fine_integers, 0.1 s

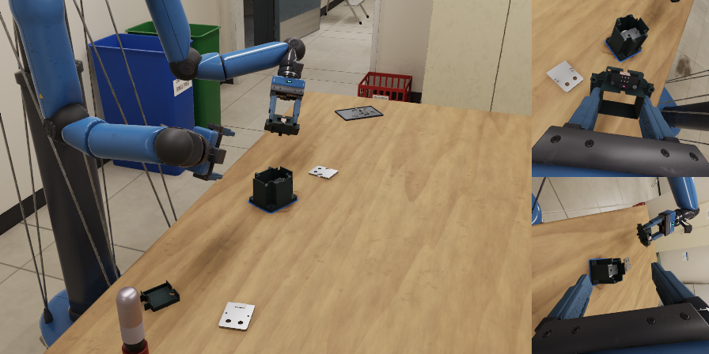R 417 -90 190, 1 89 -46, 14 45 88, 92. L 436 279 141, 10 -68 -72, -93 -32 17, 58. Base. Camera 942 -1146 737, -33 83 -46, 93 36 -2
41658,-9028,19047,-1942,-26229,-15955,9186,43600,27884,14074,20796,-13800,6673,5804,0,0,0

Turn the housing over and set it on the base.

42279,-5902,19673,-2289,-24001,-18189,9186,43453,22708,15533,18852,-12966,7861,4812,3,-10,-1
